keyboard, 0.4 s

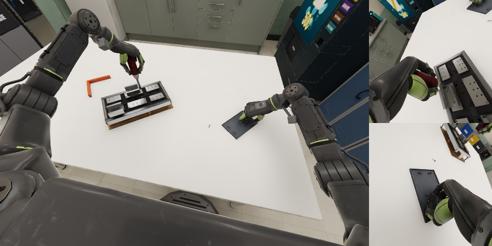R 303 560 381, 0 100 1, -99 0 15, 0, tips 18 41 105, 20 54 106, 7 45 63, -10 42 56, -22 42 51. L -220 385 546, -3 100 -2, -84 -3 -53, 25, tips 14 -23 124, 24 -62 125, 7 -64 125, -10 -43 56, -22 -42 51. Base. Head 12 56. Camera 558, 0 83 56, 100 0 0

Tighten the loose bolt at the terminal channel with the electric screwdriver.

R> d1 r4 thumb -1 -2 1 index 0 2 2 middle 0 0 2 ring 0 -1 2 little 0 -1 1 L> x15
